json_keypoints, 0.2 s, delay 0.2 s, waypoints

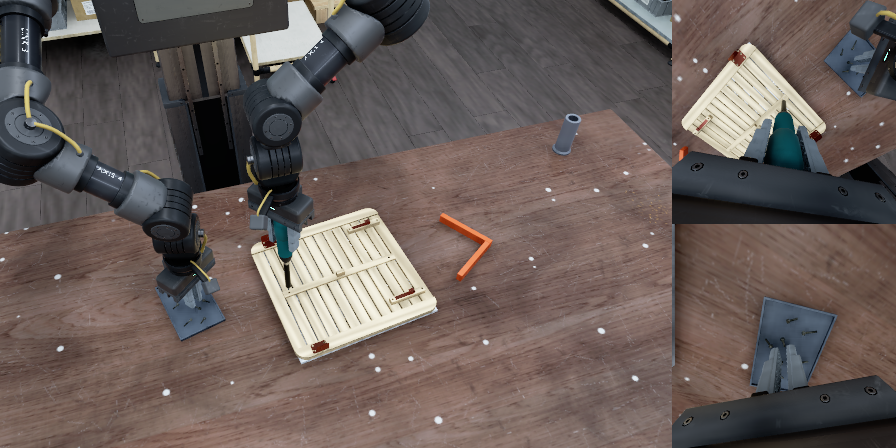R 456 -136 31, -4 -3 -100, 64 -77 0, 10. L 494 53 188, 0 0 -100, -78 -63 0, 34. Base. Camera 1189 -86 1007, -63 22 -74, 32 95 1
{"right": {"points": [460.7, -132.7, 150.6, 446.3, -124.8, 30.8, 465.1, -147.6, 30.7]}, "left": {"points": [494.3, 52.9, 308.4, 472.9, 35.9, 188.4, 515.4, 70.0, 188.4]}, "base": [0.0, 0.0, 0.000]}

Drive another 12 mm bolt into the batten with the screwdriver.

{"right": {"points": [459.6, -133.3, 148.0, 446.5, -124.1, 28.2, 465.6, -146.9, 28.0]}, "left": {"points": [493.9, 53.5, 309.3, 485.8, 47.1, 189.3, 501.7, 59.8, 189.3]}}
